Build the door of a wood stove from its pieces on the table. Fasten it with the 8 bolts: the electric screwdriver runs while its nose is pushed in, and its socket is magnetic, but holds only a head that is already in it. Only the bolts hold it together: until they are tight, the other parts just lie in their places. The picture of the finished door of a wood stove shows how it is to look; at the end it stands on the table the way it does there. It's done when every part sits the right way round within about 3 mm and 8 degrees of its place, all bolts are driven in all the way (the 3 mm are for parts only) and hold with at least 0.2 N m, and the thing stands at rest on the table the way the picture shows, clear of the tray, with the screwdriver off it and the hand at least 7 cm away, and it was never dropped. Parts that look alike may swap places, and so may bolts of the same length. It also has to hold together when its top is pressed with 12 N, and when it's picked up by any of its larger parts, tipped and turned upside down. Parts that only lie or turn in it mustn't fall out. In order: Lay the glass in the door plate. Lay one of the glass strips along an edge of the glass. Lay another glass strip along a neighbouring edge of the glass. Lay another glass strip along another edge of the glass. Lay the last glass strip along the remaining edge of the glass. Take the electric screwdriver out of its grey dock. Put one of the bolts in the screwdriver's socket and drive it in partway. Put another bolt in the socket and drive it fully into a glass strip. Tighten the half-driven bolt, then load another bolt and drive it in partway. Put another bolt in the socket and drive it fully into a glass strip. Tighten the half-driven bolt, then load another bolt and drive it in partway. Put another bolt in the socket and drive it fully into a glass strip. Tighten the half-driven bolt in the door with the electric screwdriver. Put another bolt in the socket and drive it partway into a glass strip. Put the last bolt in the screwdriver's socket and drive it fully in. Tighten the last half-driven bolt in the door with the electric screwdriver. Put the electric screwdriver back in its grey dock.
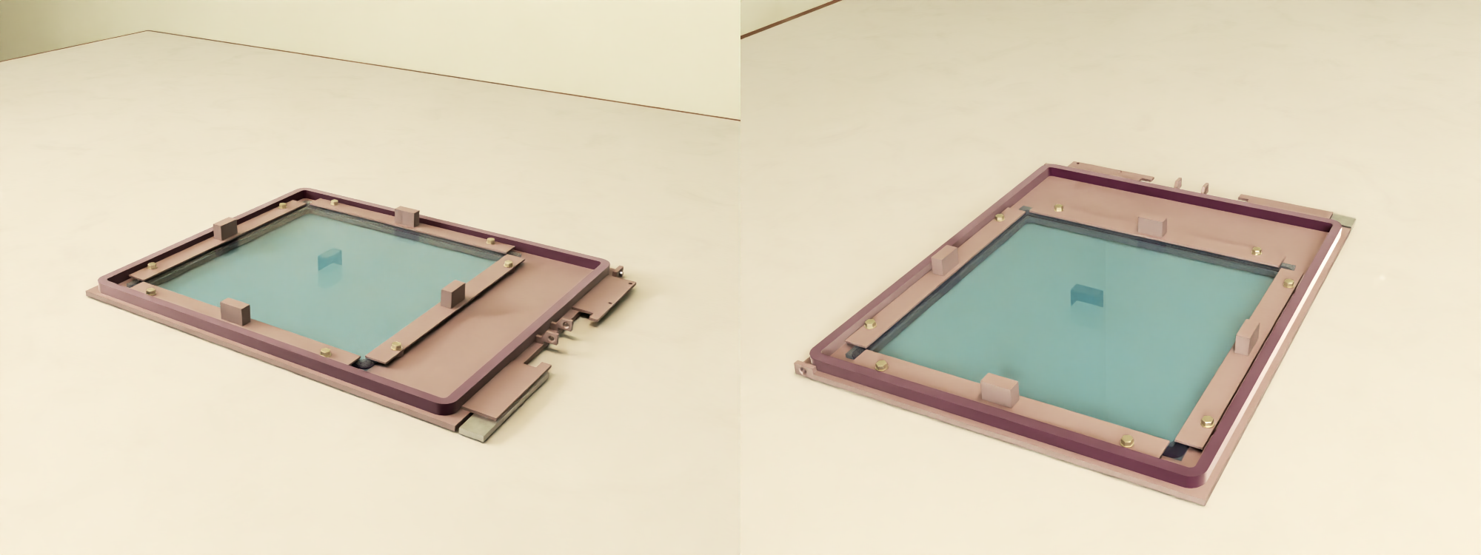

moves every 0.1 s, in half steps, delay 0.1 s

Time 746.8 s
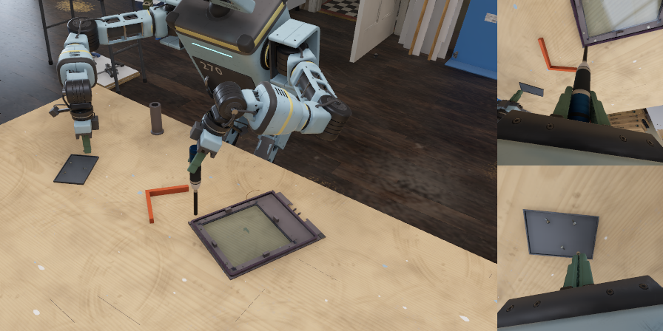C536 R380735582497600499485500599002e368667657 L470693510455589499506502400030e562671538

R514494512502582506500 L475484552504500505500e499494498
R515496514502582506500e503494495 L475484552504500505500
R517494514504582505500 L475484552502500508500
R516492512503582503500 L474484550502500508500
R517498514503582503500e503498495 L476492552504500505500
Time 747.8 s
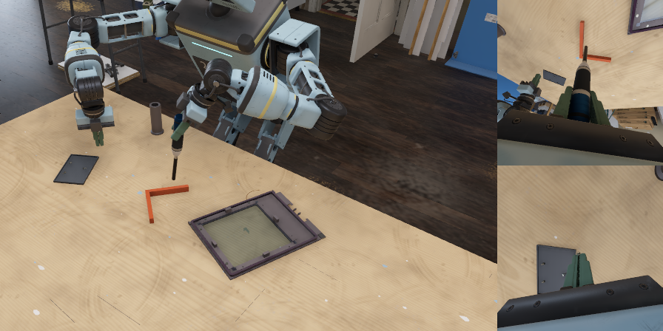C536 R388733589498599512598499519002e369665655 L456687537445583503507509401030e558670538

R519494513504584499500e494498508 L475486552502500506500
R519494513506582498500 L476484552504500507500
R520494510505582496500 L476484552504500507500
R519492509503582497500 L476482550502500508500
R518496511503582497500e491496524 L475486552504500505500
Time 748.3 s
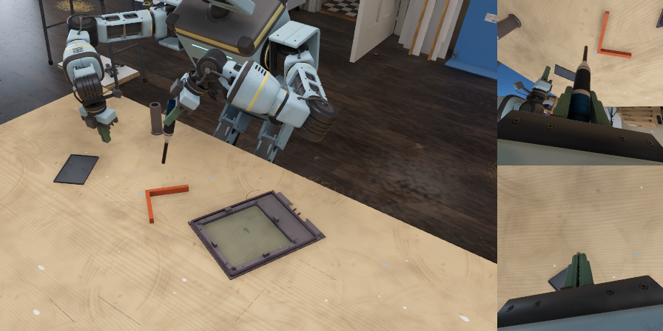C536 R394731592510599514583499445002e367665657 L449683551440580505507512401030e552671537

R520496510503582495500 L474486550504500505500
R519496509503582495500 L476488550504500507500
R519498509502582493500e487500531 L478492549504498507500
R522494503499582492500 L477484547502500506500
R526496502498580486500 L478486545502500506500
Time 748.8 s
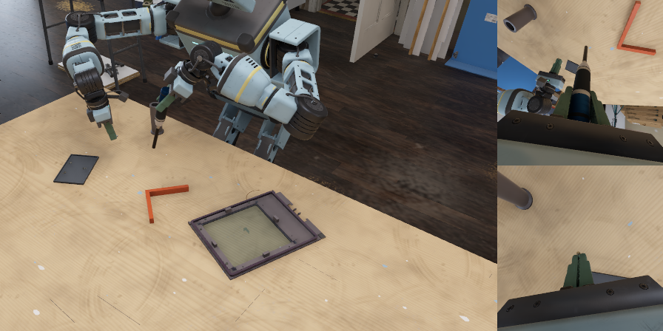C536 R399730594522598504521499402002e364664665 L442680564435576507507515401030e544670536

R536498495496576474500 L480490538
R546498487490568463500e487522544 L482494535504500505500
R555500481485546452500 L484496530
R557500476481524447500 L487502525501500504500
R551500475478510450500 L487508519
